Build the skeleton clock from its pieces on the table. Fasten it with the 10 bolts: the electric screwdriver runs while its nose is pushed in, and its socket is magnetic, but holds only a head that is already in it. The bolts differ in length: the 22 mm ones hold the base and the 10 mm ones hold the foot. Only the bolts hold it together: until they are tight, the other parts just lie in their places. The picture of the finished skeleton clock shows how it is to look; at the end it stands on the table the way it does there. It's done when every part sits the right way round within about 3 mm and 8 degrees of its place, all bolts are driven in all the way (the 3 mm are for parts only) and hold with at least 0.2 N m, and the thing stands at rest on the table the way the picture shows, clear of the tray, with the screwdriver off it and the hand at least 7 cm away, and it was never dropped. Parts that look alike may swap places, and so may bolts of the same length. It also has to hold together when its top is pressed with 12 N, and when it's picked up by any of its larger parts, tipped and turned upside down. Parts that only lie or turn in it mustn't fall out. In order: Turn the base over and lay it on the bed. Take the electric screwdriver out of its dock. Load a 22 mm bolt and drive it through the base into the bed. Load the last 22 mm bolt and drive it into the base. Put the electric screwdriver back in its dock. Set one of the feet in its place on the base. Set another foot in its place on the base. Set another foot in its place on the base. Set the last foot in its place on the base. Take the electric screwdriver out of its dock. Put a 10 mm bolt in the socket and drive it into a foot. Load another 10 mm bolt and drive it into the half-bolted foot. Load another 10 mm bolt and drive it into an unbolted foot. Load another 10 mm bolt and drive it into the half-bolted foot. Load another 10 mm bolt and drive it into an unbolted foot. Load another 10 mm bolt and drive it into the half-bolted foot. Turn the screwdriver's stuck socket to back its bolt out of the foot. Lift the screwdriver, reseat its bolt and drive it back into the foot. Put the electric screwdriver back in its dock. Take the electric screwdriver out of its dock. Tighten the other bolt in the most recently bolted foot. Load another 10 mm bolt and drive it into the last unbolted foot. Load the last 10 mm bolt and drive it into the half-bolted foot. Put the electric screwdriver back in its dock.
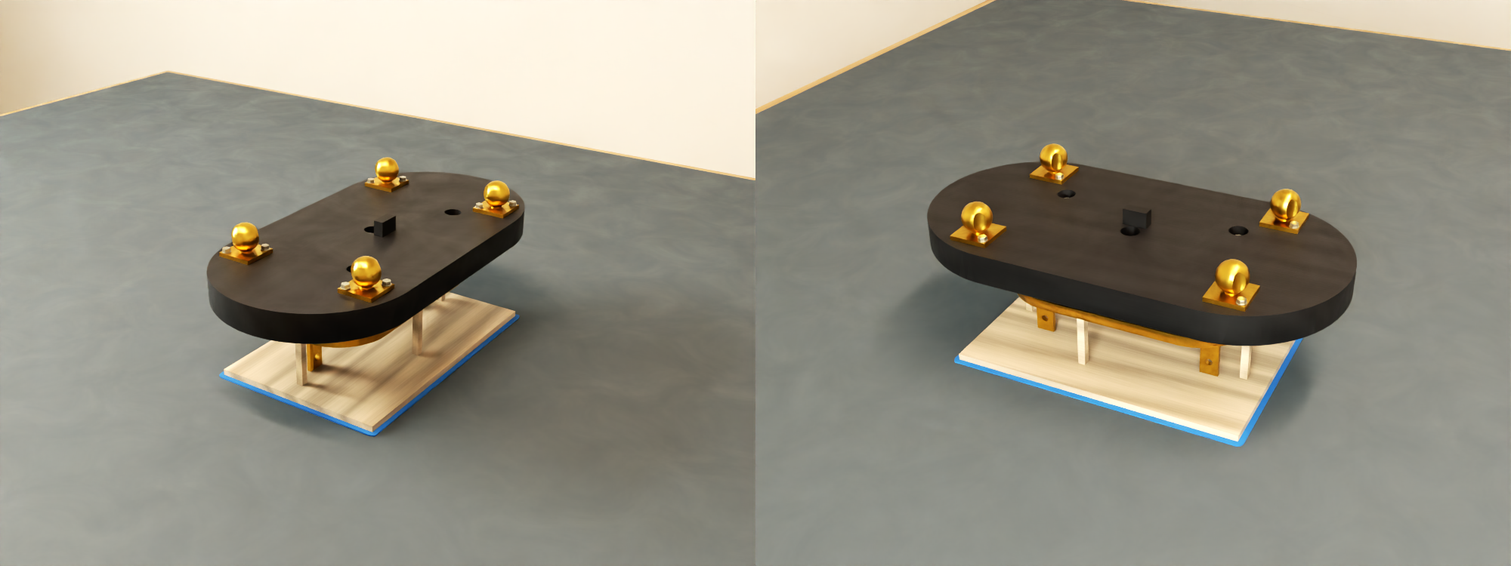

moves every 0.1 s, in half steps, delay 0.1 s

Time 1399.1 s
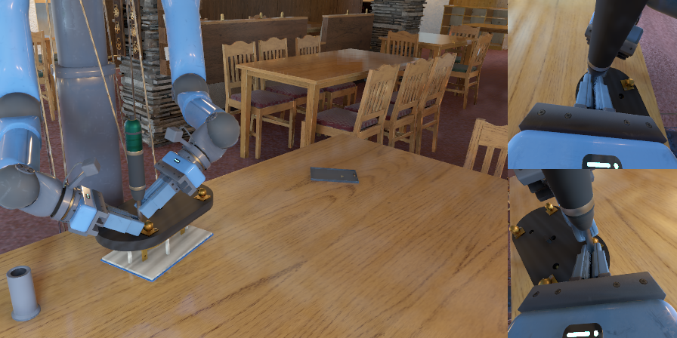C523 R448612452579551534539501408009e371571506 L449604453435556449437499578009e461568558

hold
hold
hold
hold
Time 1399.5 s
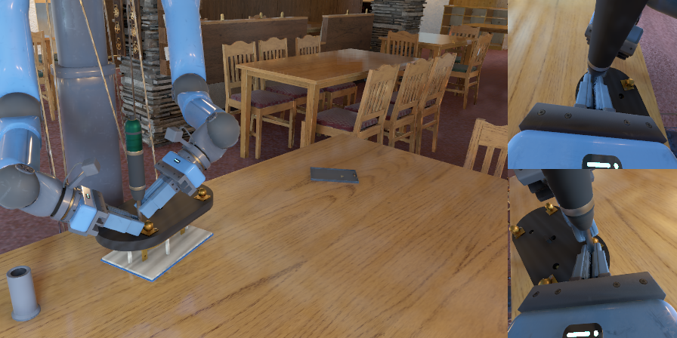C523 R448612452579551534539501408009e371571506 L449604453435556449437499578009e461568558

hold
hold
hold
hold
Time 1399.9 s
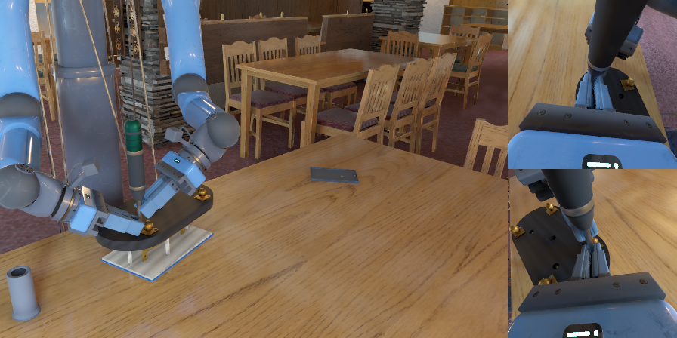C523 R448612452579551534539501408009e371571506 L449604453436556449437499578009e461568558

hold
hold
hold
hold
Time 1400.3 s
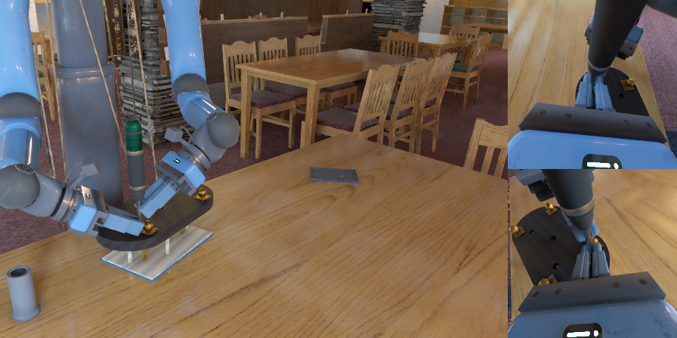C523 R448612452579551534539501408009e371571506 L449604453436557449437499578009e461568558

hold
hold
hold
hold
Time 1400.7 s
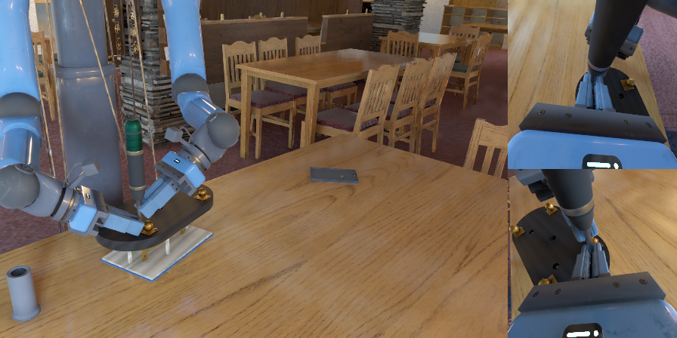C523 R448612452579551534539501408009e371571506 L449604453436556449437499578009e461568558

hold
hold
hold
hold
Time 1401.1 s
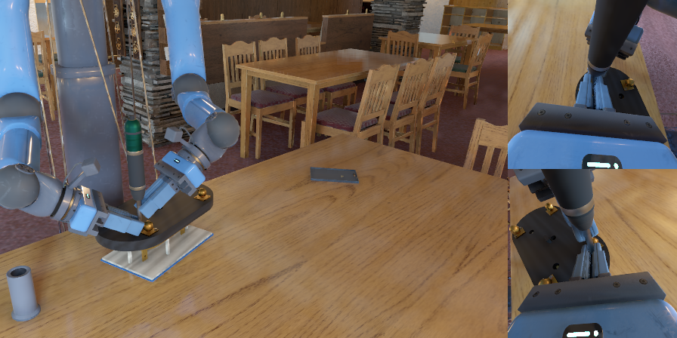C523 R448612452579551534539501408009e371571506 L449604453436557449437499578009e461568558

hold
hold
R499494504500498498514
R499494504500498498508
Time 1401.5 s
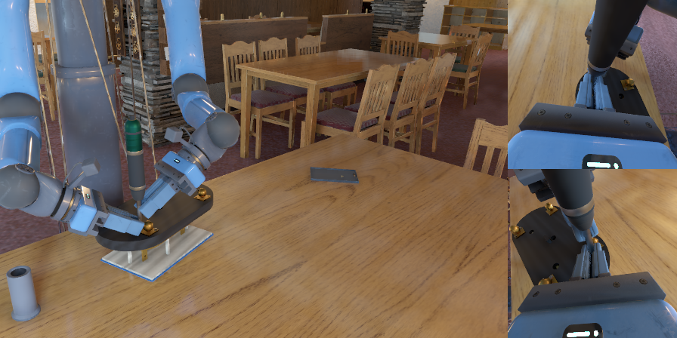C523 R448612452579551534539501408009e371571506 L449604453436557449437499578009e461568558

hold
hold
hold
R500496502
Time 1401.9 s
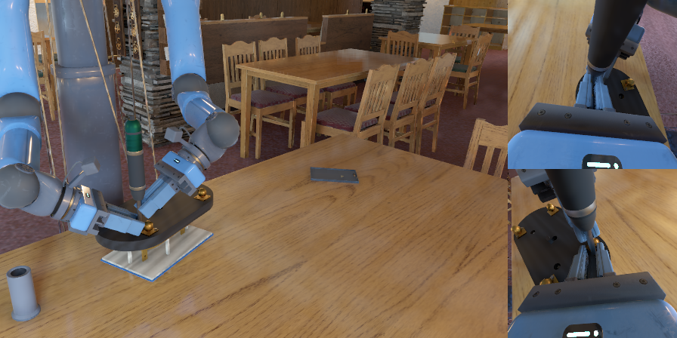C523 R448611453579550534539501408017e371571506 L449604453436557448437499577009e461568558

hold
hold
R498498498
R489494496
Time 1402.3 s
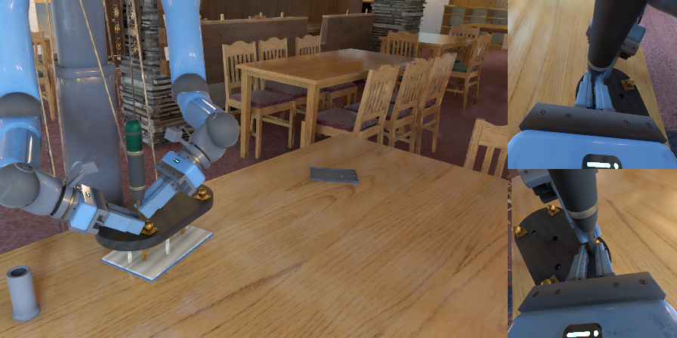C523 R448611453579550534540500408017e371571506 L449604453436557448437499577009e461568558

R483490493
R481488493
R483488495
R485488496500502500500
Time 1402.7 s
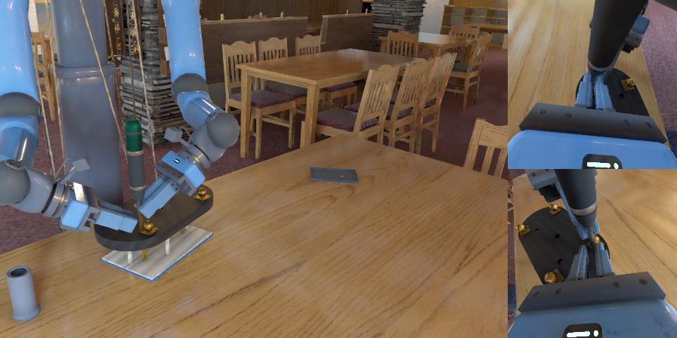C523 R444609451580550534539500408017e371571506 L449604453436557448437499577009e461568558

R485488496500506500504
R486486498500512500500
R488482502500518498510
R489478506500524498500
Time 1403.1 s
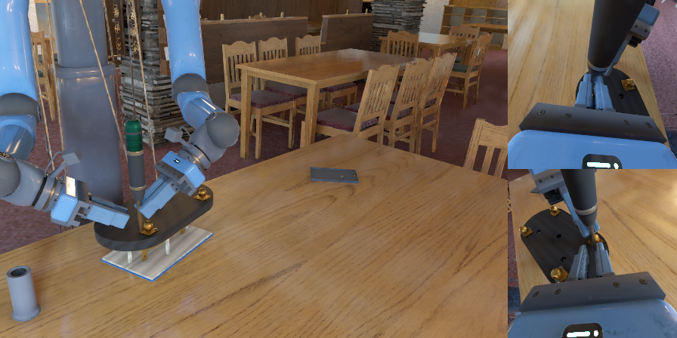C523 R441606450582550529533500406017e369572508 L449604452436557448437499577009e461568558

R487474508500528498515
R487474508500528498500
R489476508502530498506
R489474508502530498500
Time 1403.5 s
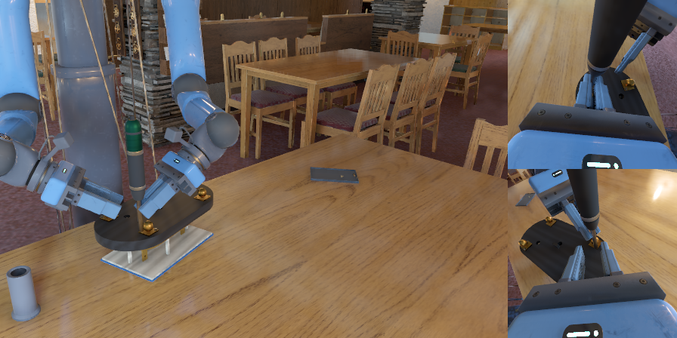C523 R438601452586549511513500401038e365574520 L449604453436557448437499577009e461568558

R489472508500528498508
R491468505500526498500
R495466505500520498506
R500464502500512498500
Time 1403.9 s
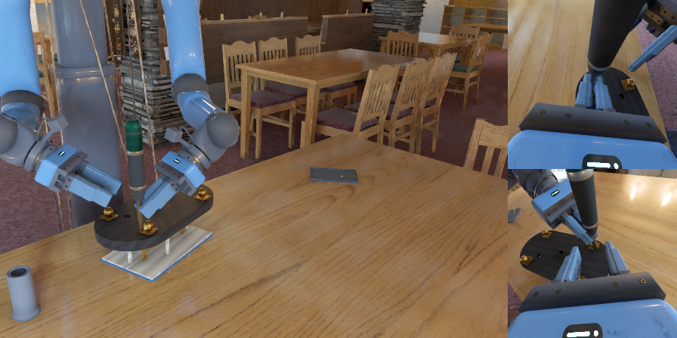C523 R436594454588548493492500400052e361574532 L449604452436557448437499577009e461568558

R506464499500506498506
R508464499
R506472499
R502486500500500500500
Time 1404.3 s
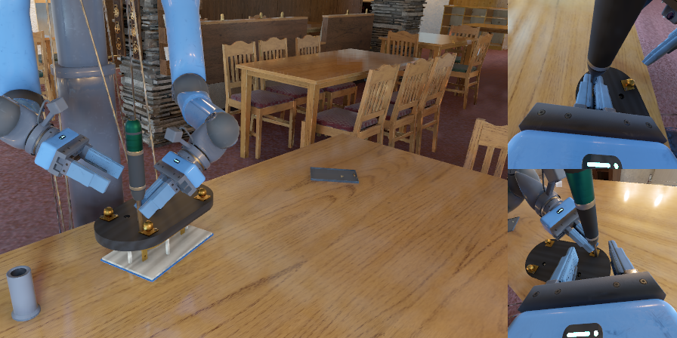C523 R437587453588547489488500401058e360574534 L449604452436557448437499577009e461568558

hold
R500498502
hold
hold
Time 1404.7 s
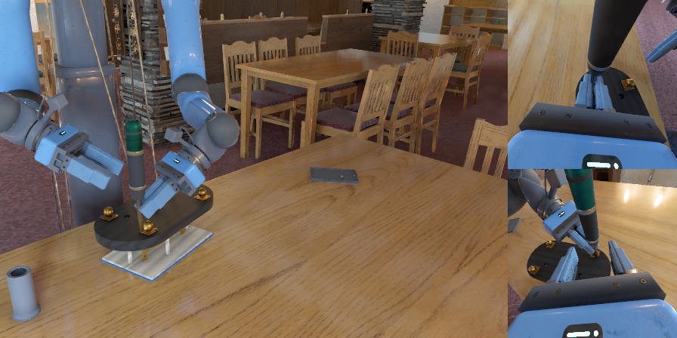C523 R437586454588547489488500401058e360574534 L449604452436557448437499577009e461568558

hold
R500500500
hold
hold
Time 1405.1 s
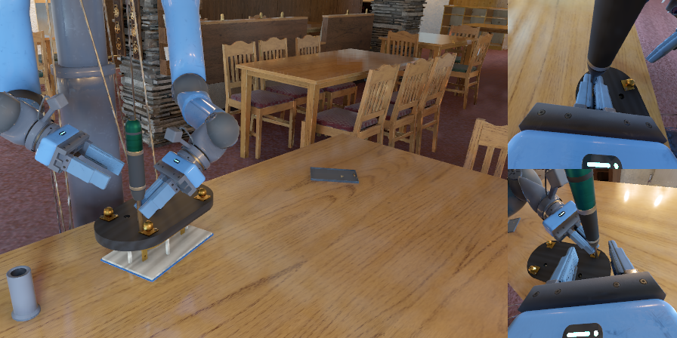C523 R437586454588547489488500401058e360574534 L449604452436557448437499577009e461568558

hold
hold
hold
hold
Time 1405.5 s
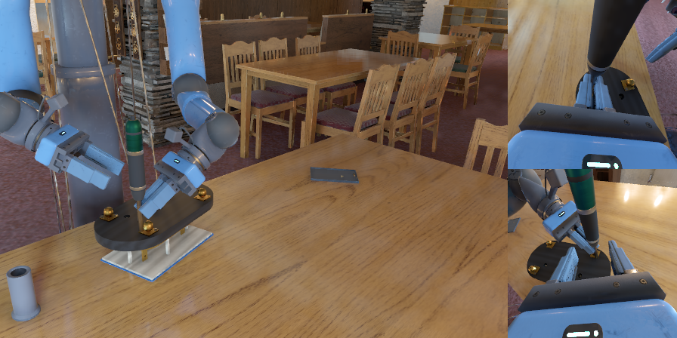C523 R437586454588547489488500401058e360574534 L449604452436557448437499577009e461568558

hold
hold
hold
hold
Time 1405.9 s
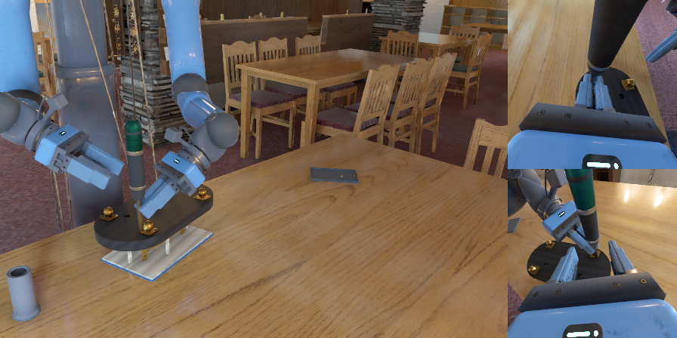C523 R437586454588547489488500401058e360574534 L449604452436557448437499577009e461568558

hold
hold
hold
hold
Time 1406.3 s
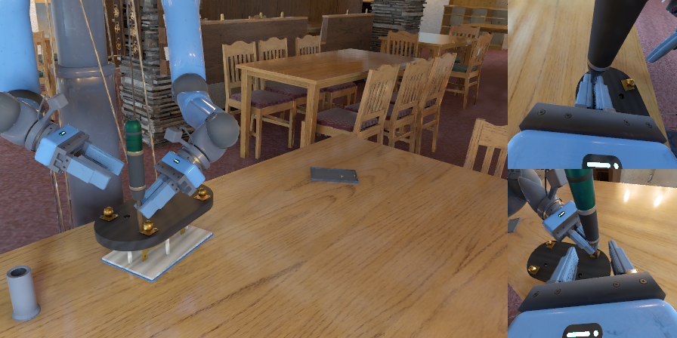C523 R437586454588547489488500401058e360574534 L449604452436557448437499577009e461568558

hold
hold
hold
hold
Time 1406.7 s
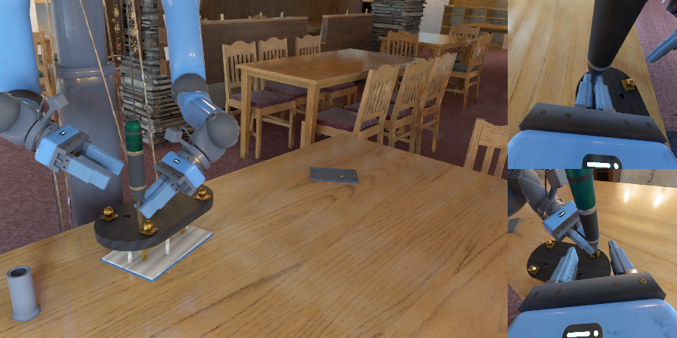C523 R437586454588547489488500401058e360574534 L449604452436557448437499577009e461568558

hold
hold
hold
hold
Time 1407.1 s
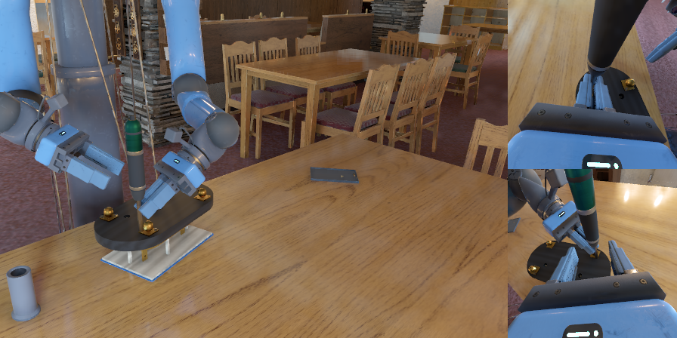C523 R437586454588547489488500401058e360574534 L449604452436557448437499577009e461568558

hold
hold
hold
hold
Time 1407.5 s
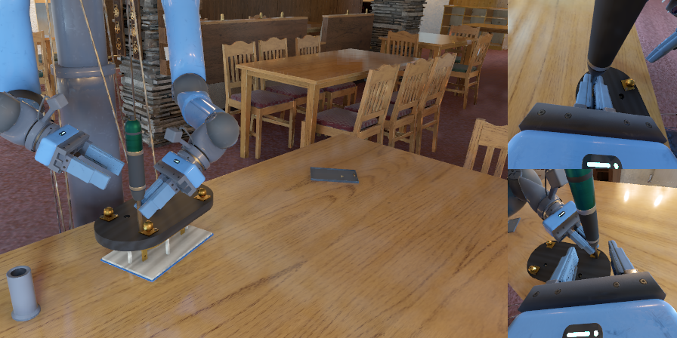C523 R437586454588547489488500401058e360574534 L449604452436557448437499577009e461568558

hold
hold
hold
hold
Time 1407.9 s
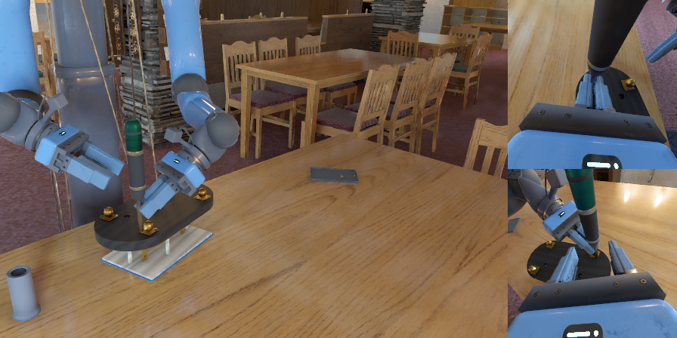C523 R437586454588547489488500401058e360574534 L449604452436557448437499577009e461568558

hold
hold
hold
hold
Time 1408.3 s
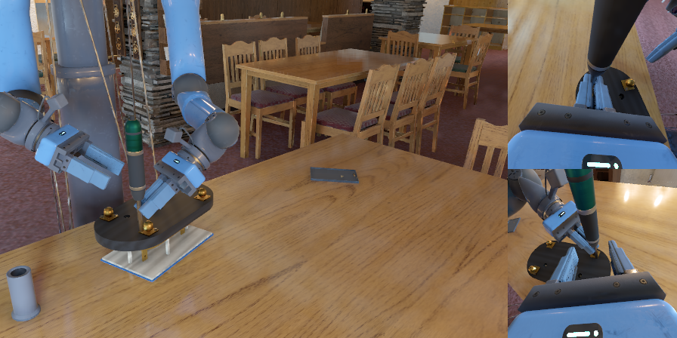C523 R437586454588547489488500401058e360574534 L449604452436557448437499577009e461568558

hold
hold
hold
hold
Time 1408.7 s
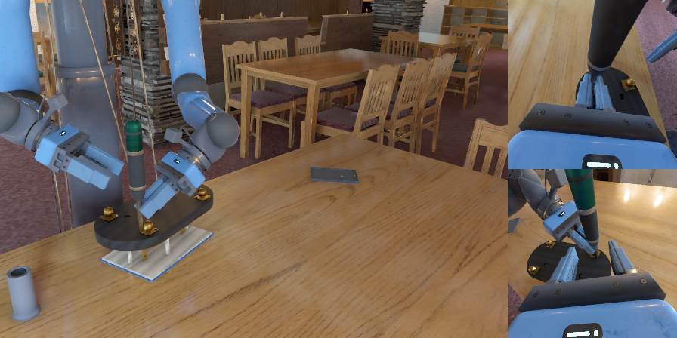C523 R437586454588547489488500401058e360574534 L449604452436557448437499577009e461568558

hold
R506502499
R521506495502500500500
R533510493504500499503
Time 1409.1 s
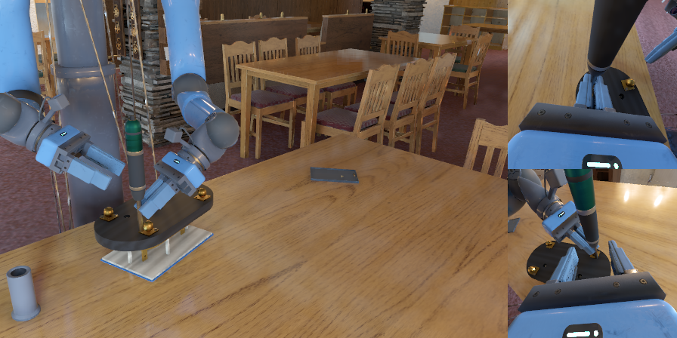C523 R438586453588547489488500401058e360574534 L449604452436557448437499577009e461568558

R536508495
R532506497502500500492
R530502497
R526502500502500500483
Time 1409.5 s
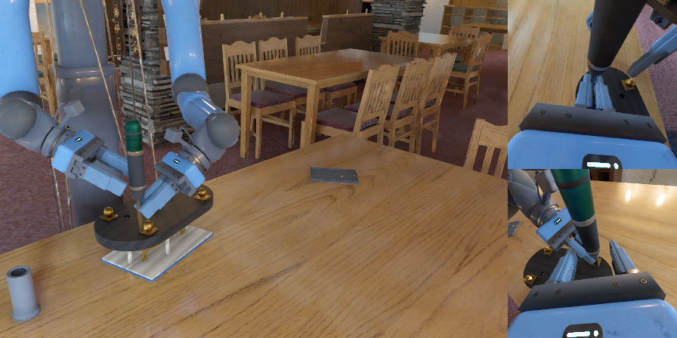C523 R446588452588547490488502401061e362574530 L449604452436557448437499577009e461568558

R524498498
R520498499
hold
hold
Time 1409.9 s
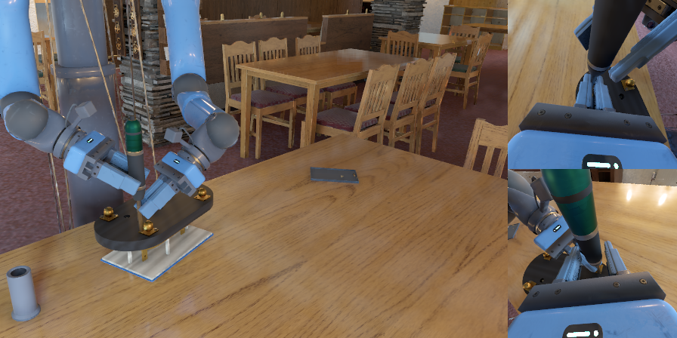C523 R451588452588547491488503401044e363574527 L449604452436557448437499577009e461568558

R500498500498500500460
R500498500498500500460
R500500502500500500469
hold
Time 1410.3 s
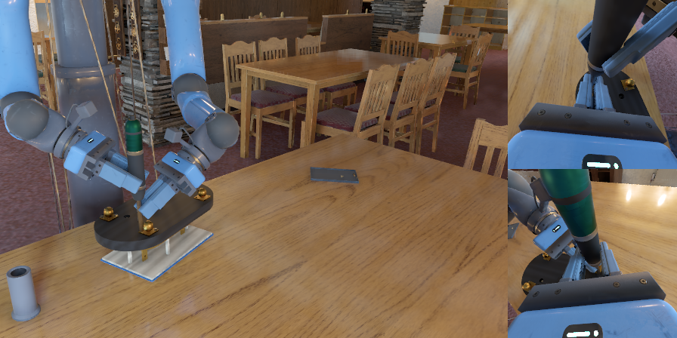C523 R451588451588547490488502401030e363574527 L449604452436557448437499577009e461568558

hold
hold
hold
hold
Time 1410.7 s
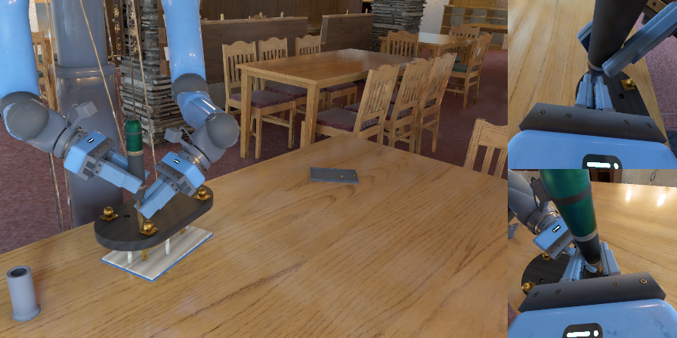C523 R451588451588547490488502401030e363574527 L449604453436557448437499577009e461568558

hold
hold
hold
hold
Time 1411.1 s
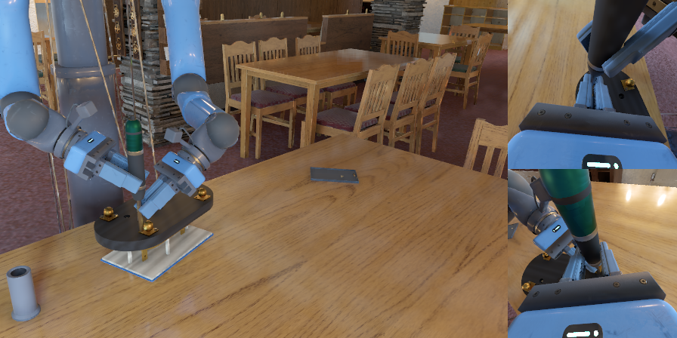C523 R451588451588547490488502401030e363574527 L449604453436557448437499577009e461568558

hold
hold
hold
hold
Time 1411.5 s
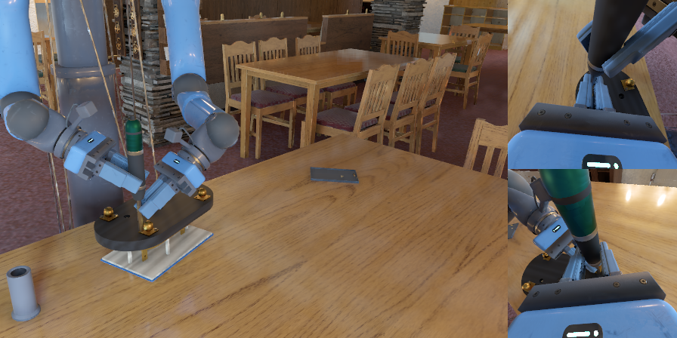C523 R451588452588547490488502401030e363574527 L449604453436557448437499577009e461568558

hold
hold
hold
hold
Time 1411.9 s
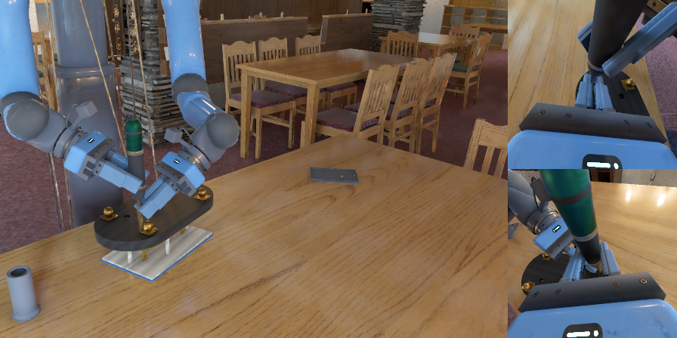C523 R451588451588547490488502401030e363574527 L449604453436557449437499577009e461568558

hold
hold
hold
hold
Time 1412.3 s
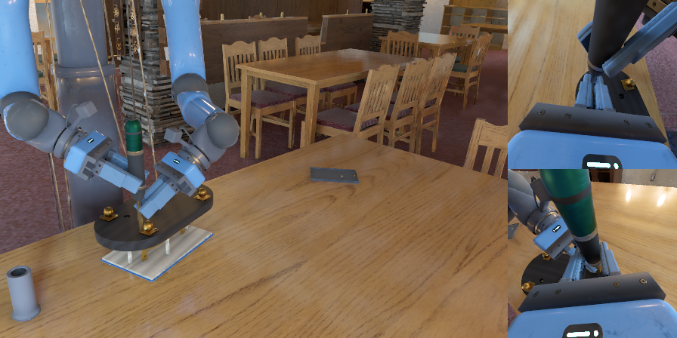C523 R451588451588547490488502401030e363574527 L449604453436557449437499577009e461568558

hold
hold
hold
hold
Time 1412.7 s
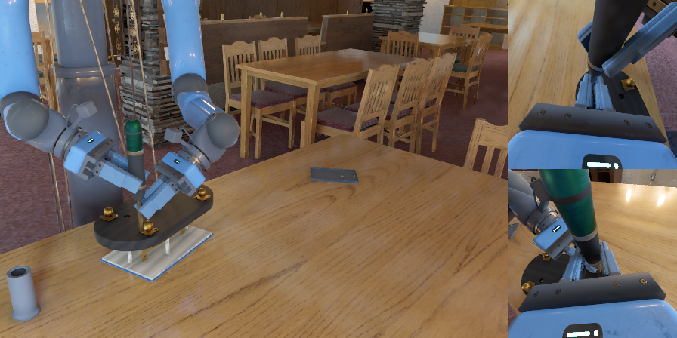C523 R451588452588547490488502401030e363574527 L449604453436557448437499577009e461568558

hold
hold
hold
hold
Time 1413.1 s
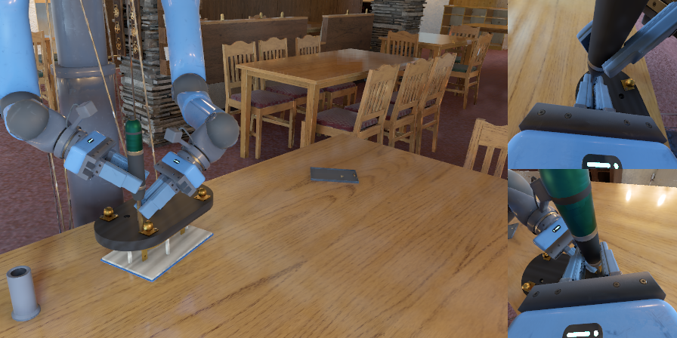C523 R451588451588547490488502401030e363574527 L449604453436557448437499577009e461568558

hold
hold
hold
hold
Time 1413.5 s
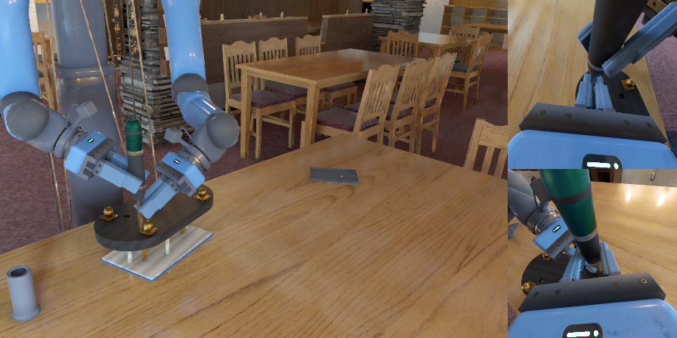C523 R451588451588547490488502401030e363574527 L449604453436557448437499577009e461568558

hold
hold
hold
hold
